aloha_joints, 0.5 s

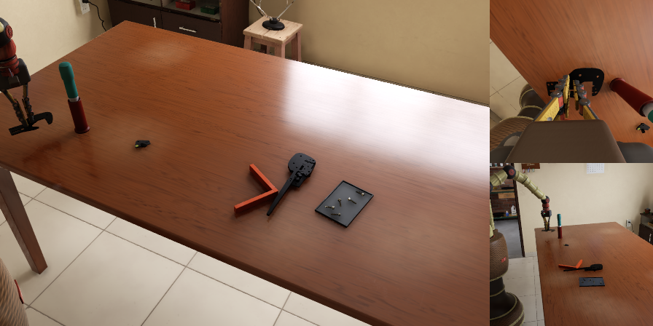R joints -56 22 32 81 0 44 -35, 375 514 82, 0 1 -100, 100 3 1, 7. Torso joints 148. Base. Camera 301 -839 901, 41 64 -65, 84 -54 0
[-0.981, 0.377, 0.564, 1.411, -0.004, 0.772, -0.615, 0.06, 0.148, 0.000, 0.000, 0.000]

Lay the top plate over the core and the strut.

[-0.840, 0.207, 0.630, 1.608, -0.011, 0.690, -0.843, 0.00, 0.148, 0.000, 0.000, 0.000]
